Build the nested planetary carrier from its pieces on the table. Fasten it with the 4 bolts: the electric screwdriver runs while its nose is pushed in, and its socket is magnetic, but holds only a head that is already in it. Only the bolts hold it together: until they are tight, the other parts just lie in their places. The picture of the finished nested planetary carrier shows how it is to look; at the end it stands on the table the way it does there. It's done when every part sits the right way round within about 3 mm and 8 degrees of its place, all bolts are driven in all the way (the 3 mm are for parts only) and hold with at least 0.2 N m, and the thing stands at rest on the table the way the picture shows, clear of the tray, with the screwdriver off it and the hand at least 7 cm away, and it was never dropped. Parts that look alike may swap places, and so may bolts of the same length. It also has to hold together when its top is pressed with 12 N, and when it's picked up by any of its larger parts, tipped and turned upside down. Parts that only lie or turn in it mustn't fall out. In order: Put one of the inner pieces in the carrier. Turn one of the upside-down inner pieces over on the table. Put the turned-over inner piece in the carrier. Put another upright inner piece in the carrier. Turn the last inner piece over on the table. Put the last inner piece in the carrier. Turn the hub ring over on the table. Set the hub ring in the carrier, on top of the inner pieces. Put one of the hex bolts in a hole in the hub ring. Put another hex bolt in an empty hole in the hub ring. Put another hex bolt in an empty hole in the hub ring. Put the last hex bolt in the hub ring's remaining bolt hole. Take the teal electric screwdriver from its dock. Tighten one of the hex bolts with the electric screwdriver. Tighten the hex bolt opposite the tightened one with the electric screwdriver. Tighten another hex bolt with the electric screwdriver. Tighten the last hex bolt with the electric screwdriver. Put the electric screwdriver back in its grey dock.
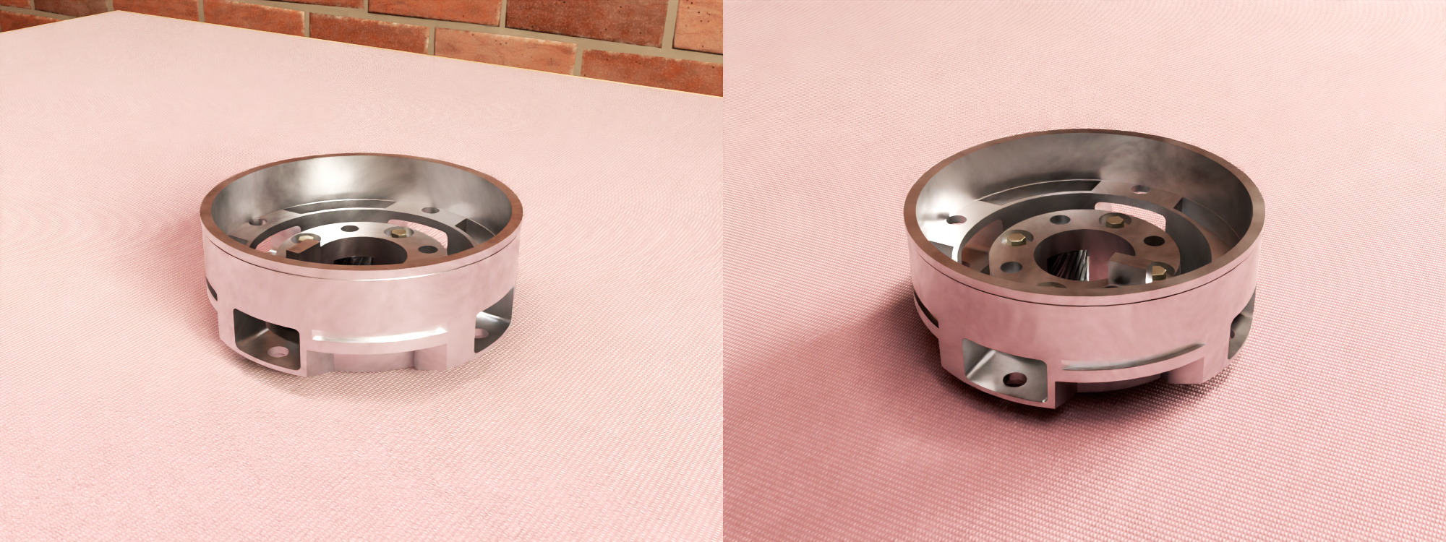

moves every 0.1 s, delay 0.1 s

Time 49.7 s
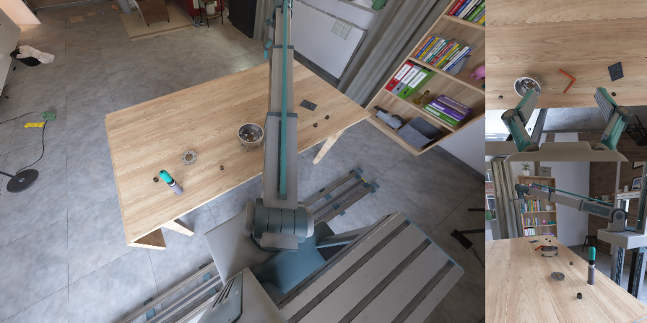C559 R539614491499600497586502551096e539565466

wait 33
R500499500
R500495500
R500489500
R502481499
R504476498
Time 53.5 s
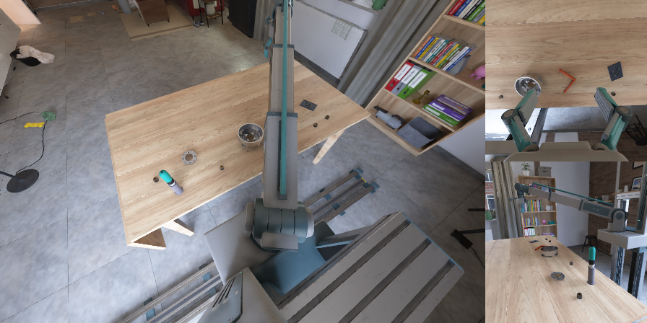C559 R539611491499600497586502551096e539563466

R510482496501500501500
R516494493502499501500
R525512489503499502500
R532526486503499502500
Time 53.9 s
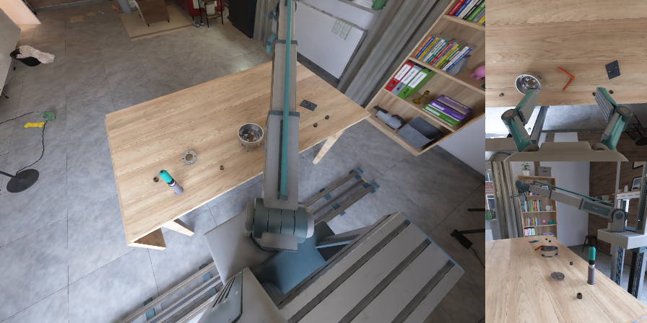C559 R543607489498600499585502552096e544560464

R539537483504499503500
R542544482504499503500
R545546481505499503500
R545547480505499503500
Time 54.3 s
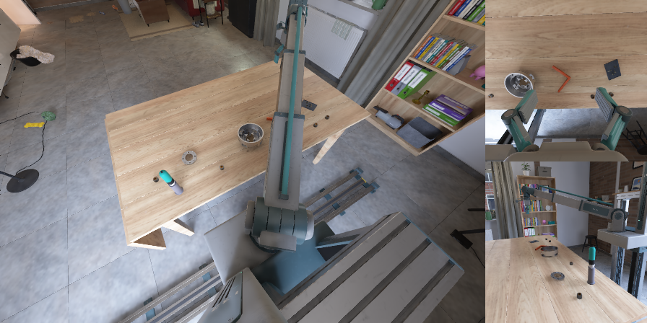C559 R556620483495600503585503553096e557572456

R545547479505499503500
R544549479505499503500
R545549479505499503500
R546550480505498503500
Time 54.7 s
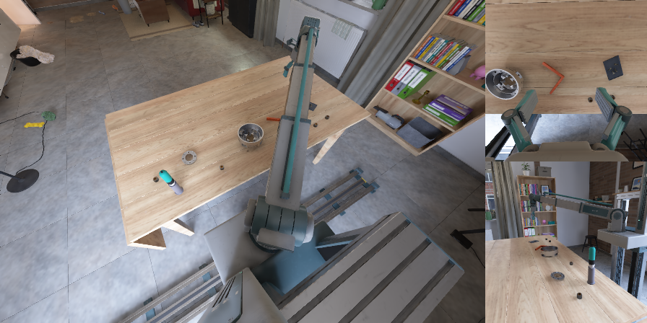C559 R570636476491599509584503554096e571586446

R546549479505498503500
R545549478505499503500
R544548478505499503500
R543547478505499503500
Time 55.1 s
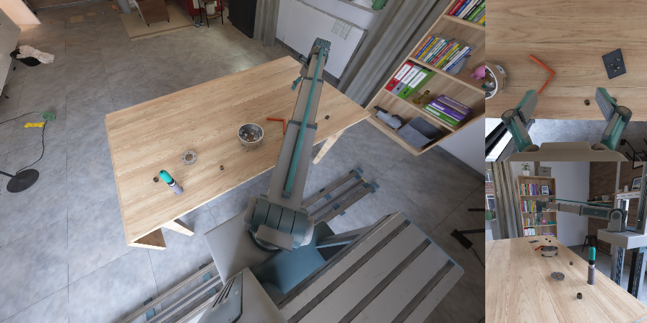C559 R585651469487598514583503556096e585600437

R544547478505499503500
R544546478505499503500
R544547478505499503500
R544547478505499503500
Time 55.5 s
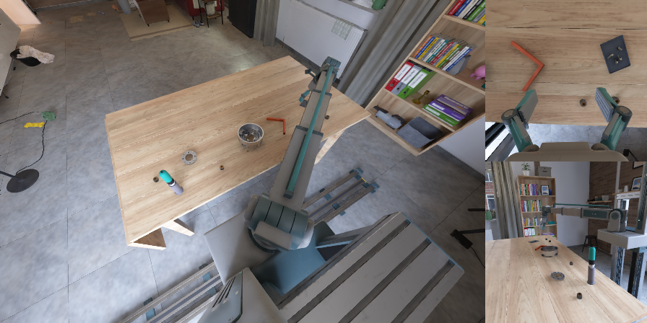C559 R599666462483597519582503557096e599614428

R545547477505499502500
R544547477505499502500
R544547478505499502500
R542546481505499503500
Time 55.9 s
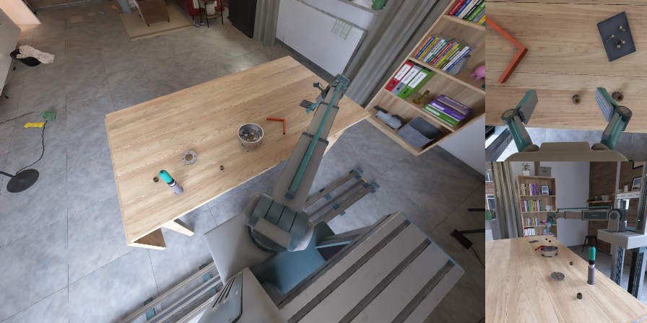C559 R613681455480595524581502558096e613628419

R534544485504499502500
R525540490503499501500
R514532494
R508523497501500500500
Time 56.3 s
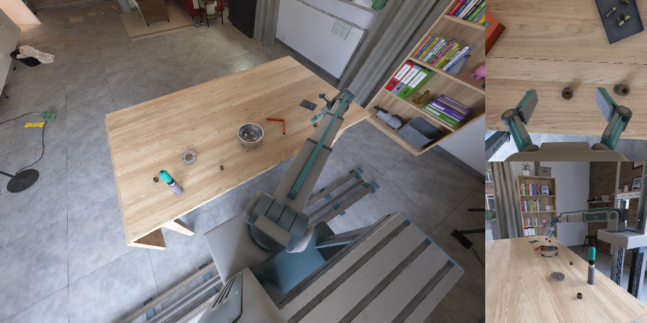C559 R622695451478594528580501559096e622641414

R503513499
hold
hold
hold
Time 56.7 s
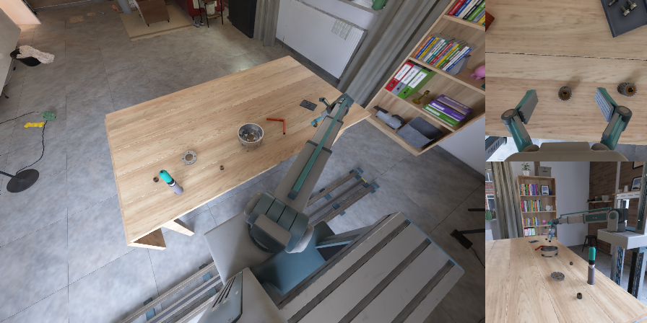C559 R623698450478593528580501559096e623644413

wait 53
R500500500500500500497
R500500500499500500500
R500501500497500499487
R501501500495500496500
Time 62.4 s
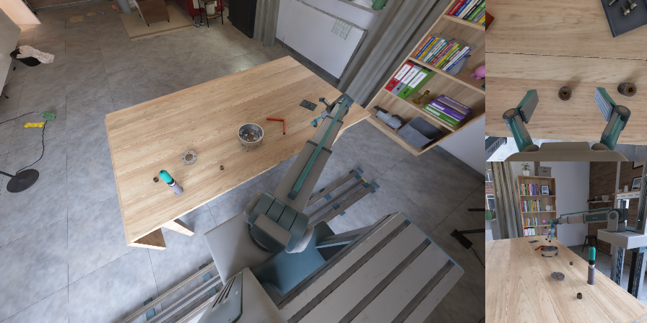C559 R623698450478594528581501559091e623644414

R501501499492500494482
R500501498488500492500
R500500497485500490480
R501500497484500489500
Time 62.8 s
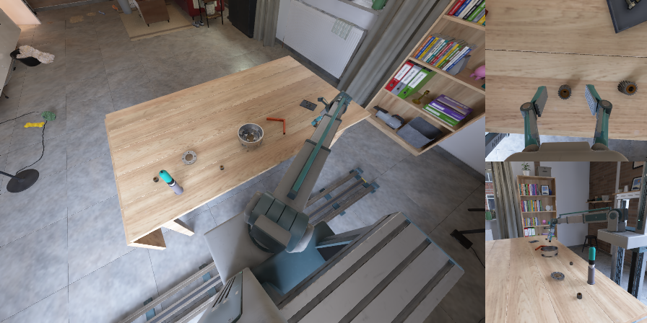C559 R623698450484597519581502559066e620642419

R501499497484500489487
R501500498487500490500
R501500498489500492496
R500504499493500495500
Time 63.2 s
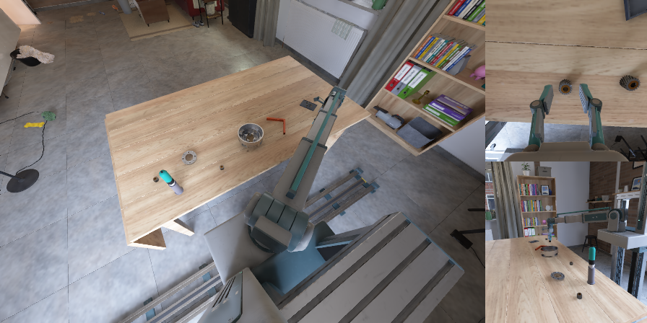C559 R623699450495600502581502559044e615641426

R500508499495500497500
R500509499
R500508500
R500505500
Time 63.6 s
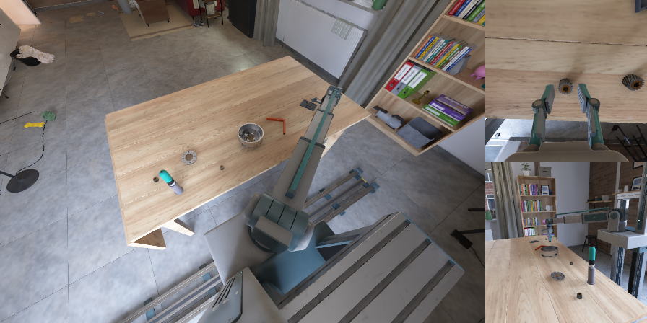C559 R623701449499600497581503559042e614643428

hold
hold
R500501500500500500473
hold
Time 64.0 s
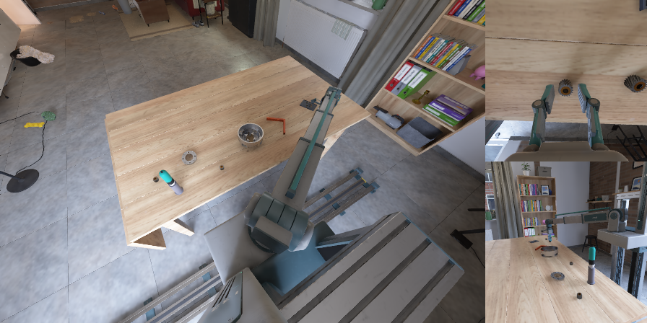C559 R623702449499600497581503559042e614643428

hold
hold
hold
hold
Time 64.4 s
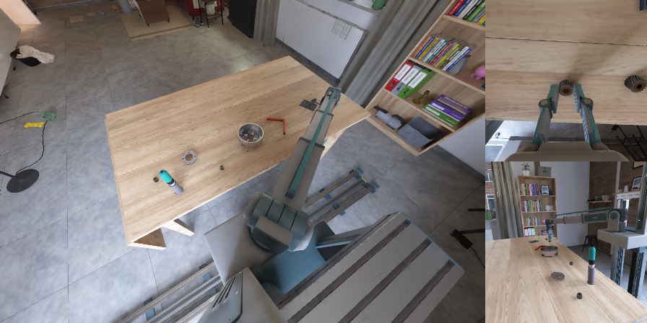C559 R623702449499600497581503559026e614643428

hold
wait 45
R500497500
R499492500
R498482499
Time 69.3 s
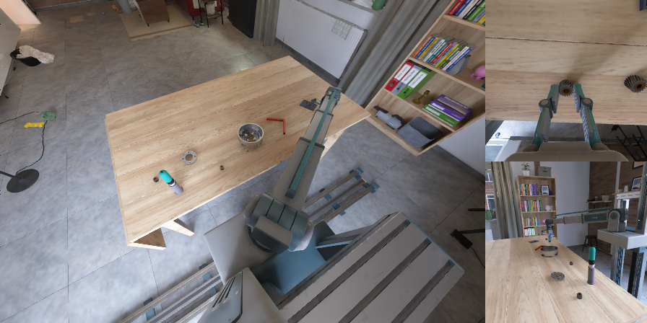C559 R623701449499600497581503559026e613643428

R495472499
R487465496
R475464493
R460467489
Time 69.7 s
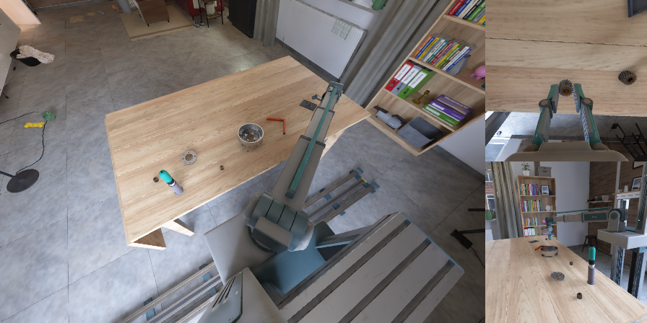C559 R619692448499600497581503559026e610634427

R448471485
R441477482
R437482481
R435485481
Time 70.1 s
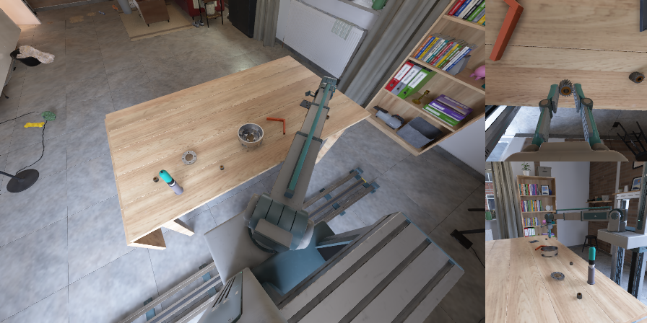C559 R602683443500600497581502559026e594627421

R433489482
R433492482
R434495481
R435497481
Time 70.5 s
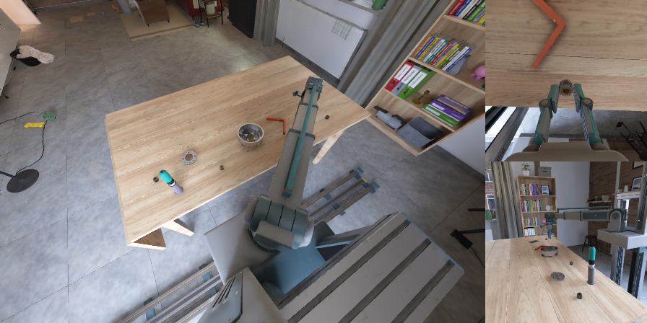C559 R581680438500600497581502559026e575624415

R434499482
R433500483
R432501481
R433501480
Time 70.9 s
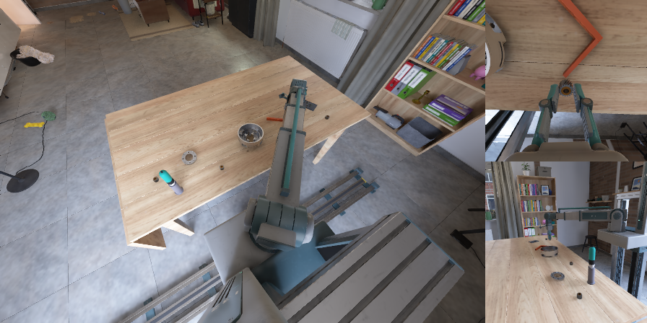C559 R559680432500600497581502559026e556624408

R434501480
R434501480
R434501481
R434500481
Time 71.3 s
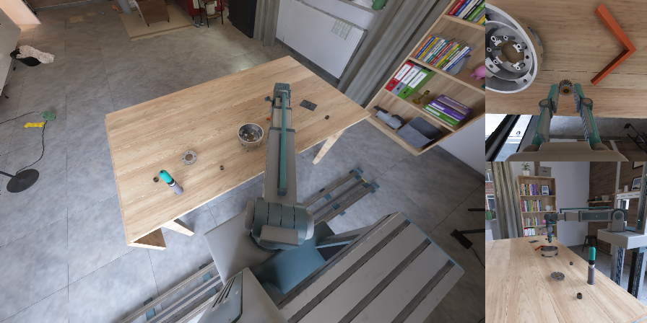C559 R538681426500600497581502559026e538624401

R434500481
R438500482
R445500485
R457500488
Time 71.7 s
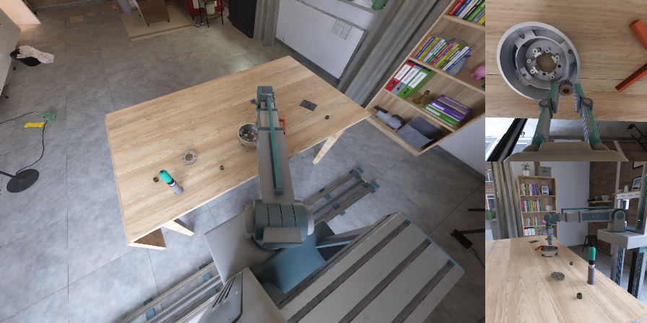C559 R518681420500600497581502559026e521624396

R470500492
R482500495
hold
hold
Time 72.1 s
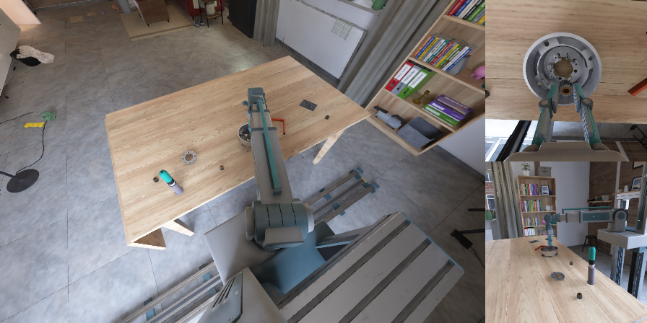C559 R510681418499600497581502559026e515624394

hold
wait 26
R499500500
R498500502500502500500
R497502505500505500500
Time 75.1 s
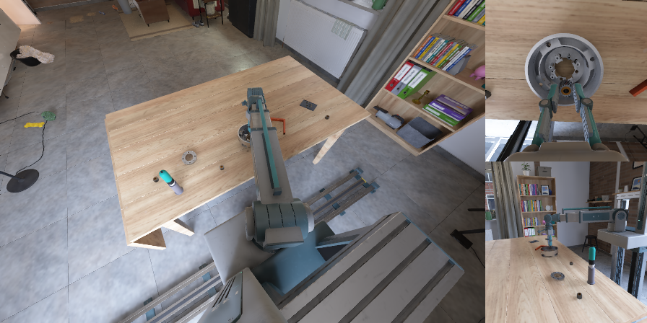C559 R510681418499600497581503558026e514624394

R496504509500509500500
R494507513500513500500
R492508517500517500500
R492509519500519500500
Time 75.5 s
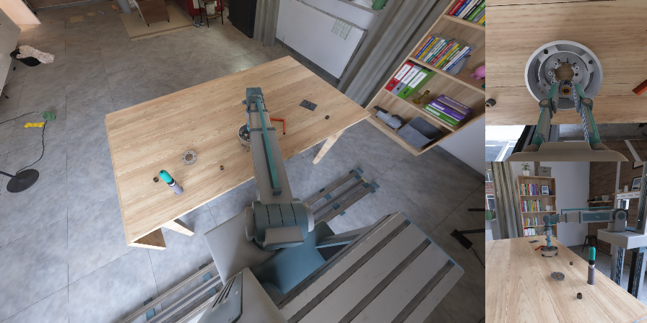C559 R508682422499600497588503548026e513626397

R492509519500518500500
R494511515500515500500
R495516511501511500500
R497519506501507500500
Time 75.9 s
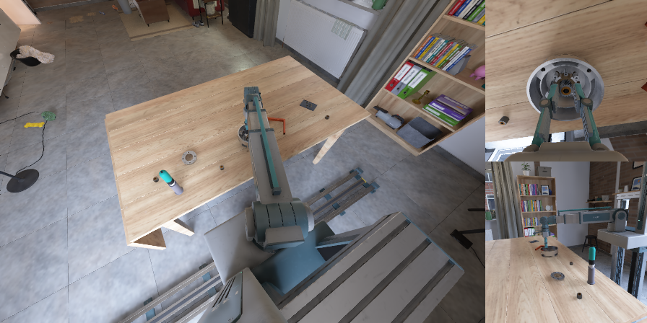C559 R506686428498600497595502531026e511629403

R498520503
R499516501
hold
hold
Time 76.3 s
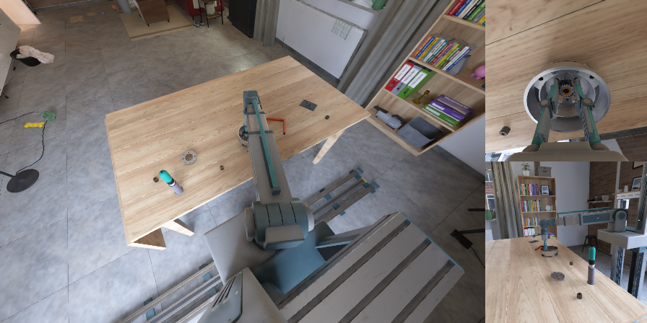C559 R505691429498600498596502528026e510634403

hold
hold
R500500500
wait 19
R500502500
R500503501
R500504501
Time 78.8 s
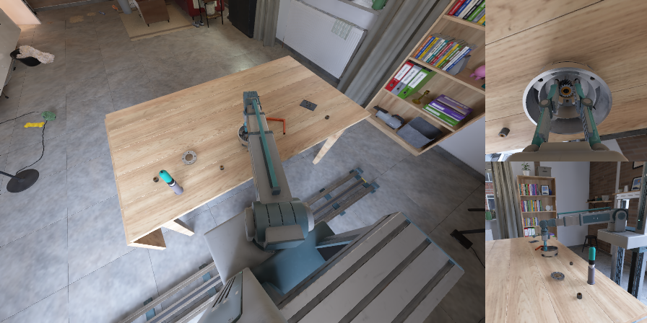C559 R505692429498600498596502528026e510634403

R500503501
R501502500
R501502500
R500502500
